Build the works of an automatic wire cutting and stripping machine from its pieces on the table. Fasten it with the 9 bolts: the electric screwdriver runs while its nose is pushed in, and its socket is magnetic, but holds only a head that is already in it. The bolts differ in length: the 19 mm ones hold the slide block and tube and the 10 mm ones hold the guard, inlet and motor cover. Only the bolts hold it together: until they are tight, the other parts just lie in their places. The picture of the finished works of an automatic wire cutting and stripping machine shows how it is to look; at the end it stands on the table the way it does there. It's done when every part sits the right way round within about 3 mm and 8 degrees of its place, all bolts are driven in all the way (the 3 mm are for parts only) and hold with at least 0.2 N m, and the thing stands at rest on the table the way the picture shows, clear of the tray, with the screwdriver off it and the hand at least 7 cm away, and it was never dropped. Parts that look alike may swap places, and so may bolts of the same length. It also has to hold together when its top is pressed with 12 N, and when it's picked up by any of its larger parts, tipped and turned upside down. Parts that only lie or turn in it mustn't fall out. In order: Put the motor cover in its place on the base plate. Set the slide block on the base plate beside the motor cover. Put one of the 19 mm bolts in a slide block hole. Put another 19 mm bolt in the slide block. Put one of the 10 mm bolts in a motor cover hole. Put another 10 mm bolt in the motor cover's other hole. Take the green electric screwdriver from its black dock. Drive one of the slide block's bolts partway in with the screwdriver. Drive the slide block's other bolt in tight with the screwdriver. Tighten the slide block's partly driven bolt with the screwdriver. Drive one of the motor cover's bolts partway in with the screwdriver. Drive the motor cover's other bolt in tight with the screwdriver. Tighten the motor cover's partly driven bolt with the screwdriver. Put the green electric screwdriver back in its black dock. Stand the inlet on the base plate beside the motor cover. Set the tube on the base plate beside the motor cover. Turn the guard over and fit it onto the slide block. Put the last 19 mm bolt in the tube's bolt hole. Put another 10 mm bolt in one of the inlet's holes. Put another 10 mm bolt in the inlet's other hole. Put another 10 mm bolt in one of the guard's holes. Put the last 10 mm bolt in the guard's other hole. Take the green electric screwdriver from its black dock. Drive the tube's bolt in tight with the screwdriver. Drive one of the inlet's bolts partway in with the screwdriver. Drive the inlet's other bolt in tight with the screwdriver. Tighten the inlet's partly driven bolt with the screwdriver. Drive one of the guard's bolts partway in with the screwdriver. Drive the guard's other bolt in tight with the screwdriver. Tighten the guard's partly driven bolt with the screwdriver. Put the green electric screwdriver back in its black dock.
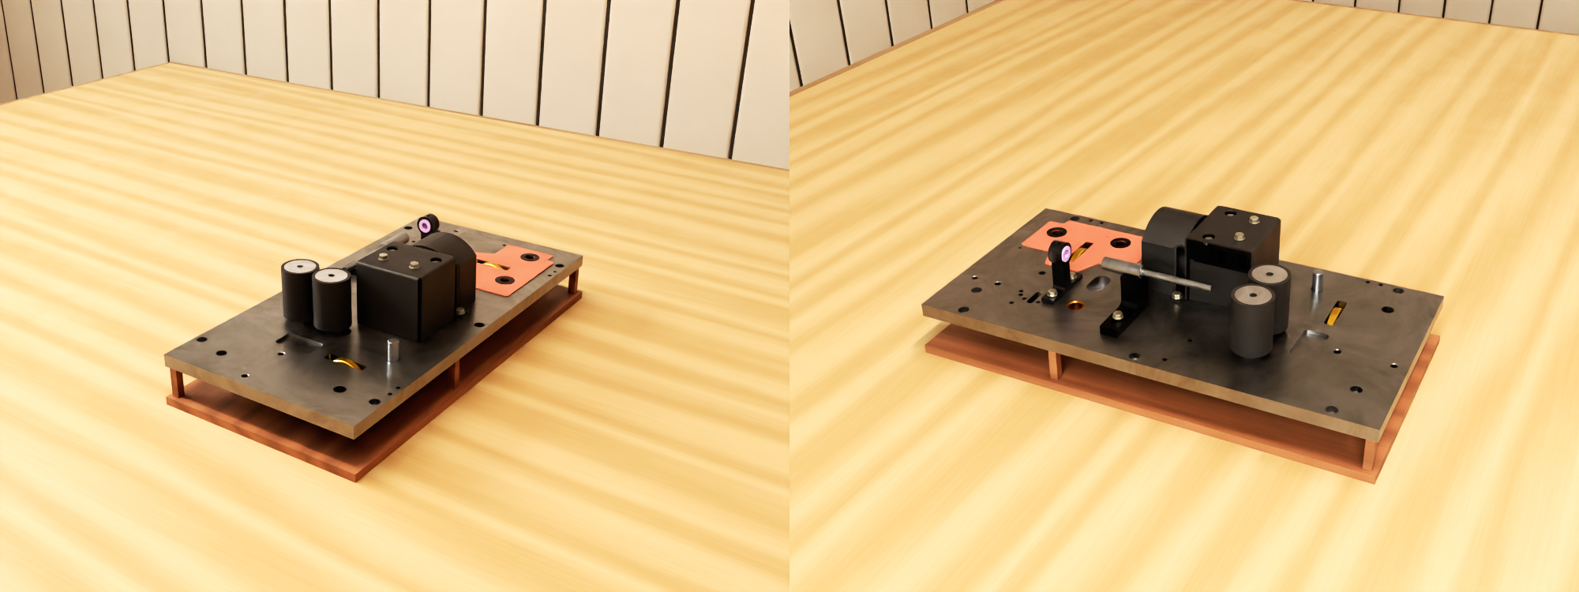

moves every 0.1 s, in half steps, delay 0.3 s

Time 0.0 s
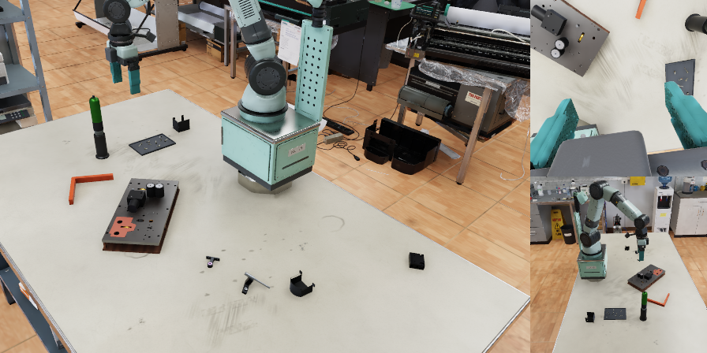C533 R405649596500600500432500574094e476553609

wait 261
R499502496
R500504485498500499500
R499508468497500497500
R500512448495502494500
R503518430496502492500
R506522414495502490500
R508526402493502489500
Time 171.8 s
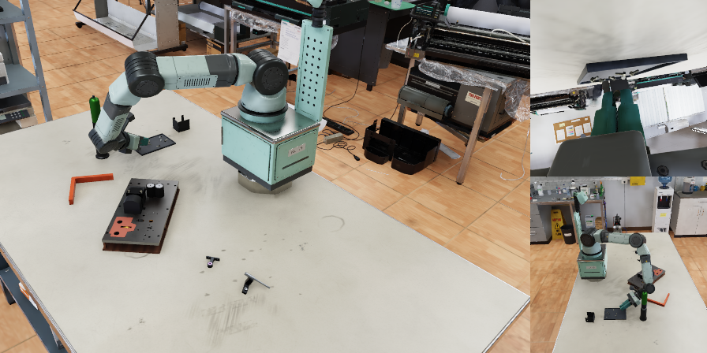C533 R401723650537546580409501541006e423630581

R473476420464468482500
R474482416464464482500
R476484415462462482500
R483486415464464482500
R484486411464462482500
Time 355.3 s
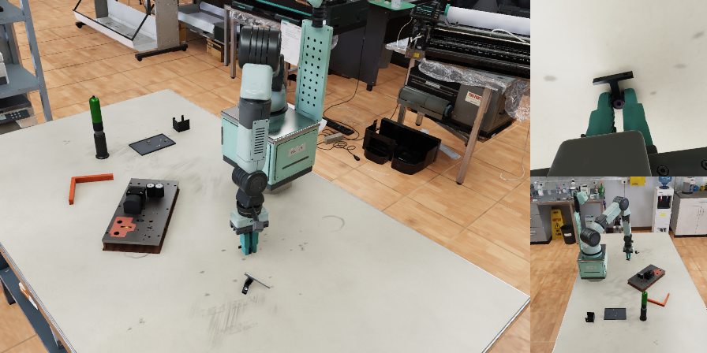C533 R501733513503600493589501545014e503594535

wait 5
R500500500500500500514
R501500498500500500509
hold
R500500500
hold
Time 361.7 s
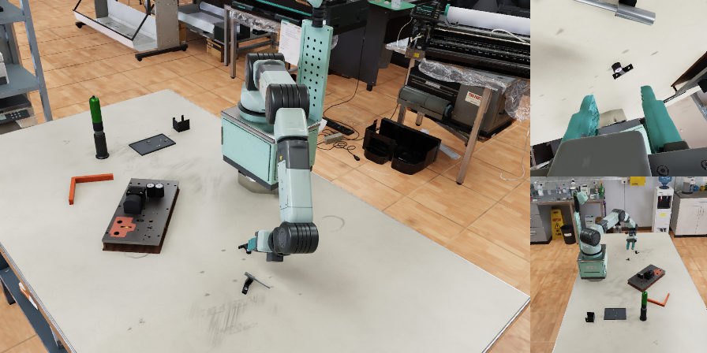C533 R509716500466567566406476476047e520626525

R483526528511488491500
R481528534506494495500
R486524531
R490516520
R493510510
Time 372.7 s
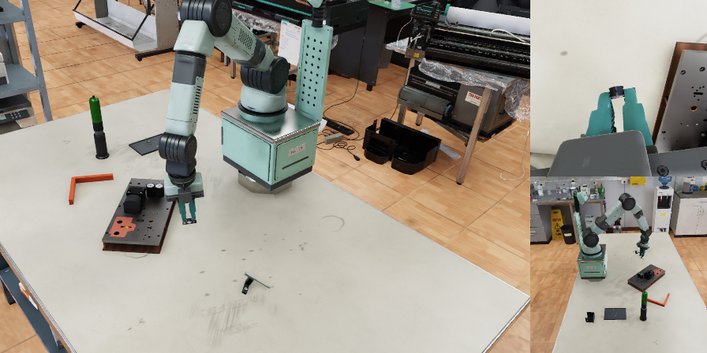C533 R457707517508600505402508482014e467581557

R424508535455518503500
R431516533459516504500
R448524526468512502500
R465532518479510502500
R484534510489506503500
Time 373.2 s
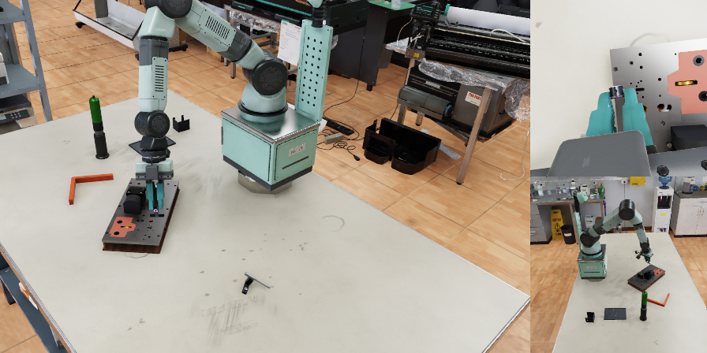C533 R434708526505591459400504497014e438584591

R495532503
R499524502
R499516502
R499508502
hold
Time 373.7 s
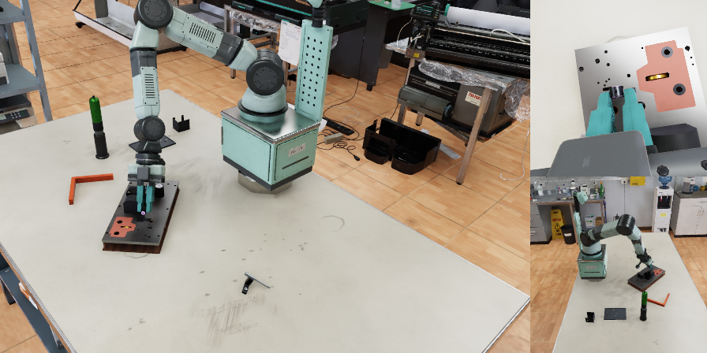C533 R426715530499582443400501504014e426598607

hold
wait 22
R500502500
R500504500
R500504500
R500504500
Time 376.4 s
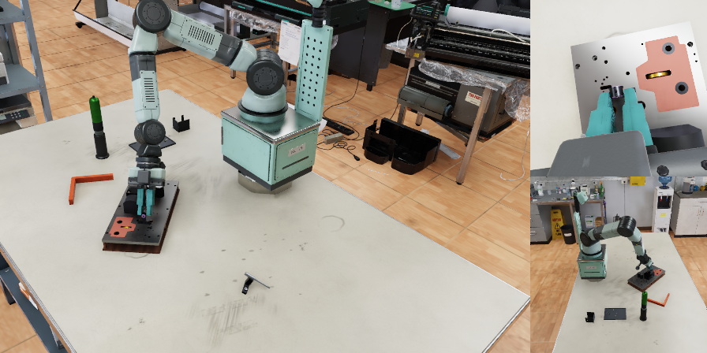C533 R426718530499583444400501504014e425600606

R500504500
R500504500
R500504500
R500504500
R501504498
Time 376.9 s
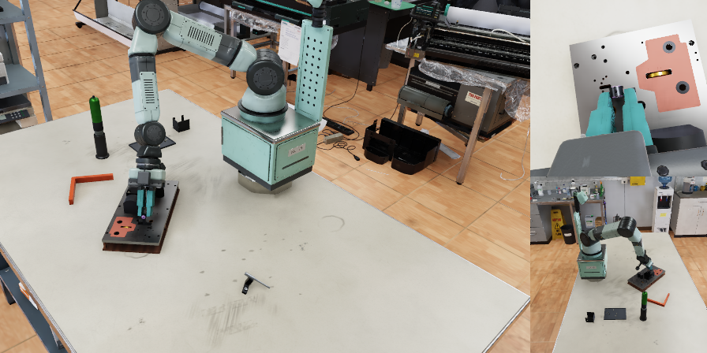C533 R426719530499583444400501504014e425600606

R500504500
R500500500
hold
hold
hold
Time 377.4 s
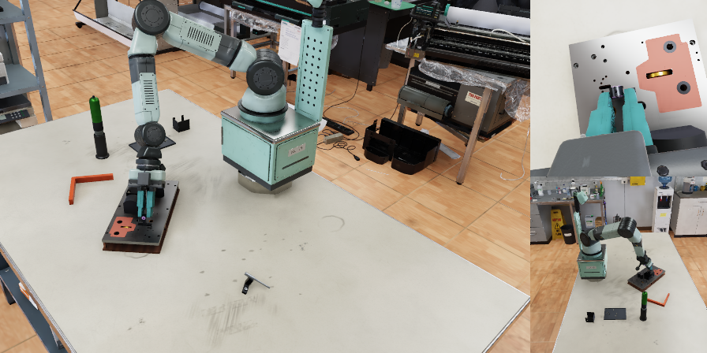C533 R426719530499582443400502504014e424601606

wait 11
R500500500500500500514
R500500500500500500509
hold
hold
hold
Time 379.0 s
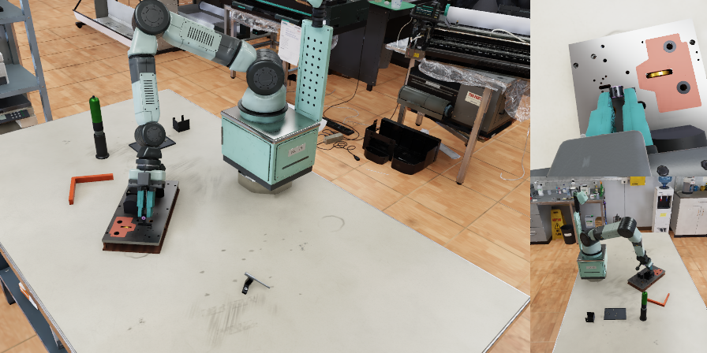C533 R426719530499583444400501504015e425601606

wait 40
R499496502
R501492504500500500505
R501482511
R502472515
R502462515501502496500
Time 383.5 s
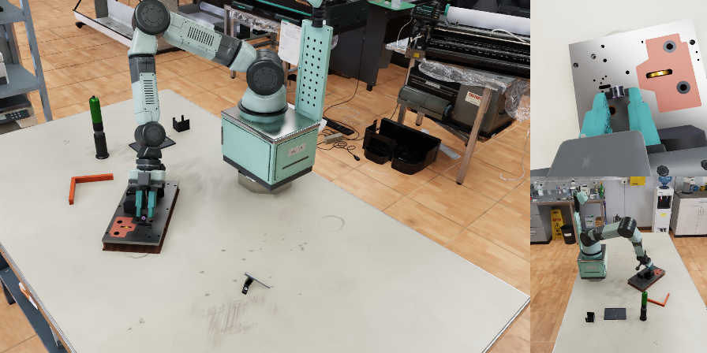C533 R426719530499583444400501504023e425601606

R508458507502506492503
R517454493506512487500
R527460473512520483500
R538468451516528476500
R549474438519536472504
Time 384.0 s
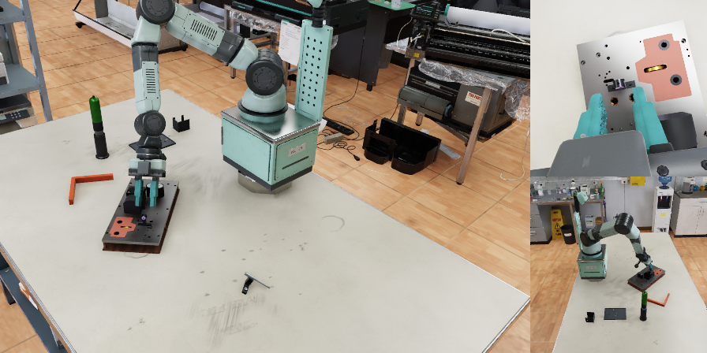C533 R427711533500583444400504506031e428593610

R559480433524540472500
R564482430525542474500
R566486431524544478500
R570488432522544482504
R575492435523546486500
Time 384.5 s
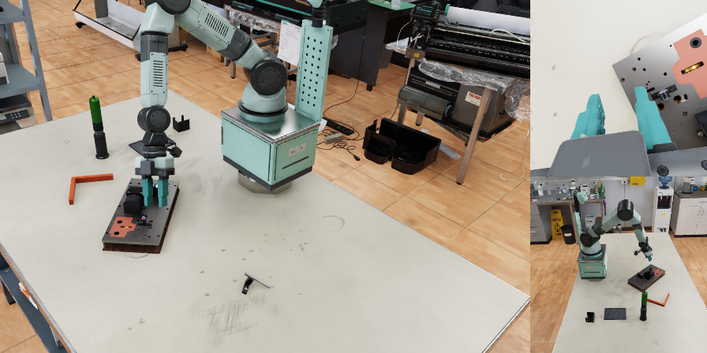C533 R438703521505590457409522535035e442580588

R580494439523546488500
R581498442522546490500
R580504446521546494504
R585506449520546498500
R588506454518546502500
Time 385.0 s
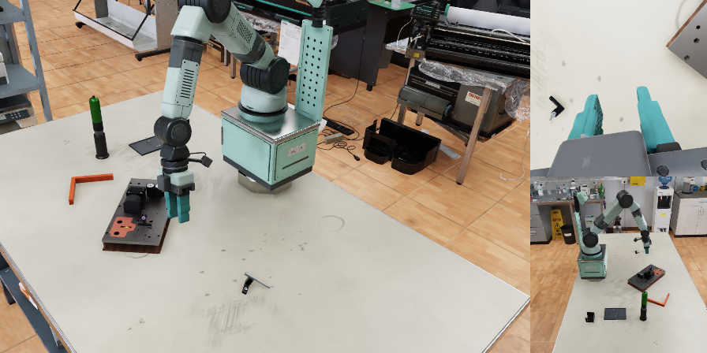C533 R457700503506596474436524573039e471575560

R592510455518548503500
R590514459515546507504
R588516467512544508500
R589518471510544509500
R579524477505540510500
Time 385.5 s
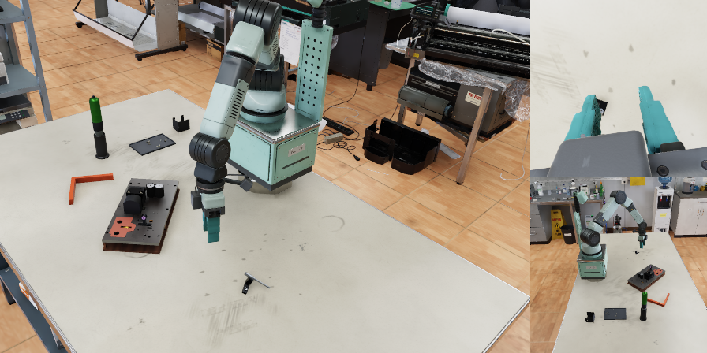C533 R480701490501600491474509596043e504581544

R571532480505536510500
R550542486504526508500
R532550493503516505505
R509550497499508502500
R501544498
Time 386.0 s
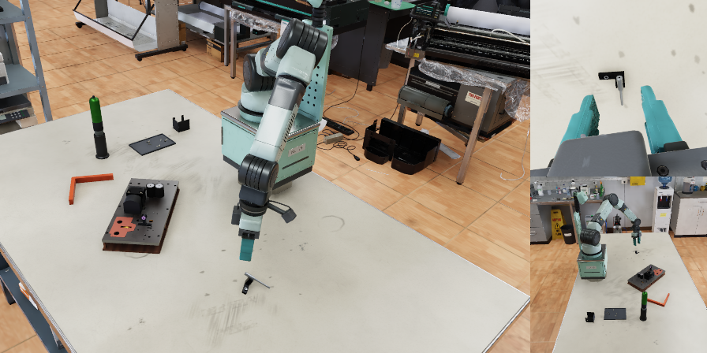C533 R501707482491600501511500599047e529594538

R496530501500500500497
R497518501500500500500
R500508500
hold
R500500500
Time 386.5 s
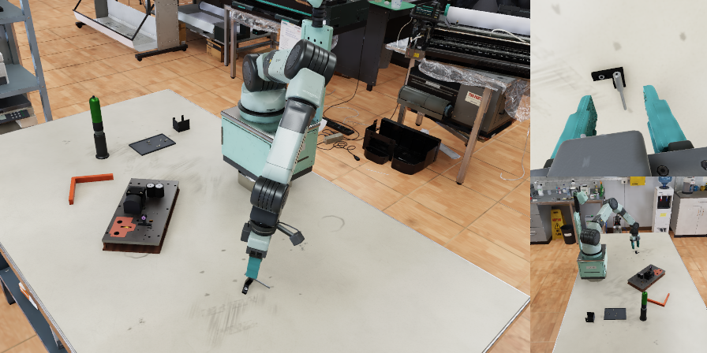C533 R505719481488599502519500598052e533603534

hold
hold
hold
hold
hold
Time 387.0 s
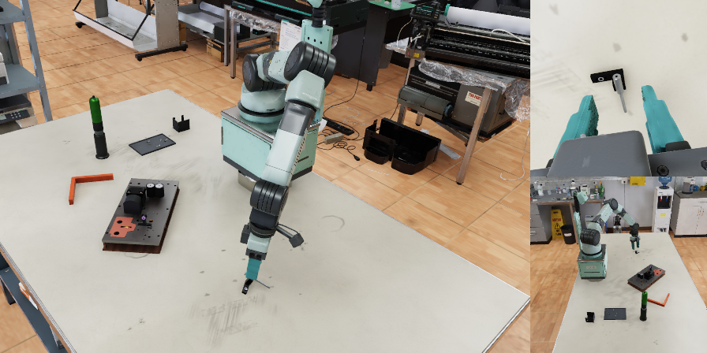C533 R505720481488599502519500598049e533604534

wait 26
R500500500500500500503
R500502500
R500504500500500500494
R497506501
R497508501500500500486
R497510501
R498512499500500500496
R498510499
R499510502500500500496
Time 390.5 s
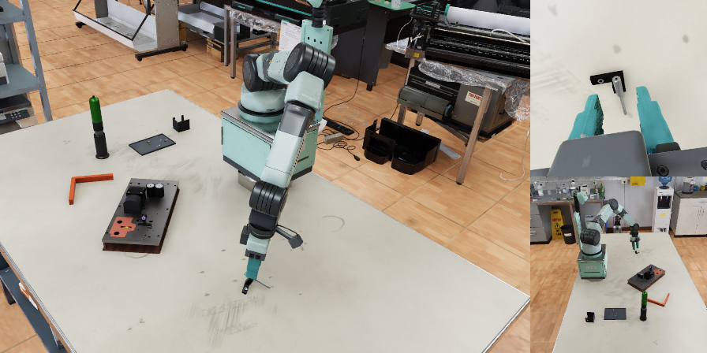C533 R504721482488599502519500598038e533605534

R499510502
R499512502500500500496
R498510499
R498510499
R498510499
